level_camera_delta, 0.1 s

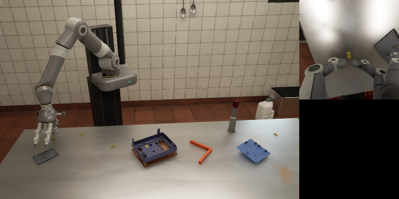R -595 848 1173, -1 100 -9, -10 -9 -99, 8, tips 0 -17 158, 30 123 158, 0 15 160, -30 125 157. Base. Camera 883, -1 47 88, 100 2 0

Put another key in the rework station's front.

R502505499500497500499t500499500i500502499m500500501r500499501 B500500500
